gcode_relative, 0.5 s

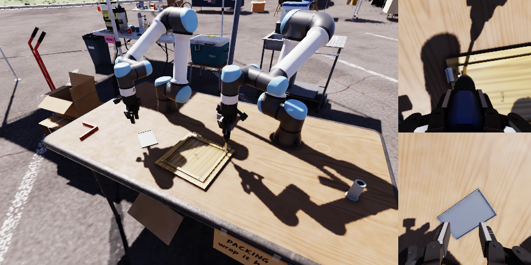R 433 -359 151, 0 0 -100, -96 -28 0, 41. L 341 154 180, 0 0 -100, 97 -26 0, 33. Camera 1122 430 773, -70 -39 -60, -47 88 -3

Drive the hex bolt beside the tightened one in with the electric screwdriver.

T2 G91 G1 X-19.8 Y-21.2 Z18.9 A0.2 B0.2 C0.0 S0.0
